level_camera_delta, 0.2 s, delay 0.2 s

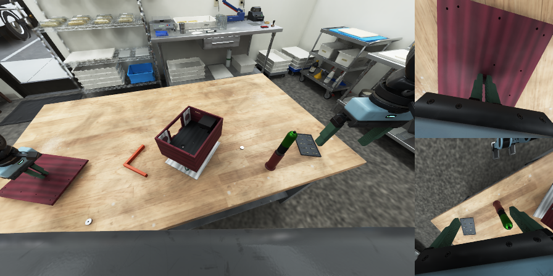R 365 290 234, 0 100 0, -100 0 -1, 110. L -698 546 258, 0 100 0, -14 0 -99, 7. Base. Camera 1352, 0 77 64, 100 0 0

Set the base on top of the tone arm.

R501500500500500500500 L536421509500515499493 B500500500
